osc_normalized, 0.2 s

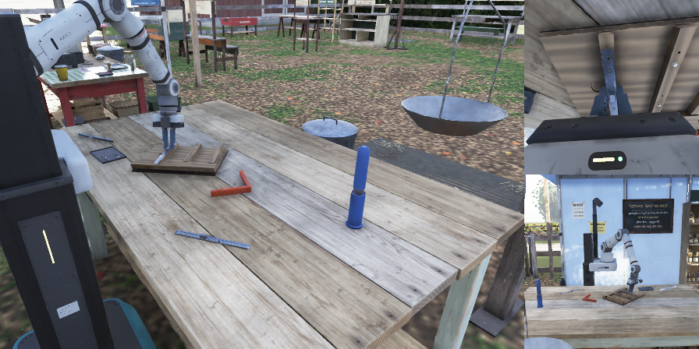R 285 -495 50, -18 17 -97, -68 -73 0, 15. Base. Camera -1024 8 578, 73 -53 -44, -59 -81 0

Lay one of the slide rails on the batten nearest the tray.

[0.002, -0.001, -0.016, 0.000, 0.000, 0.000, 1.00, 0.000, 0.000, 0.000]
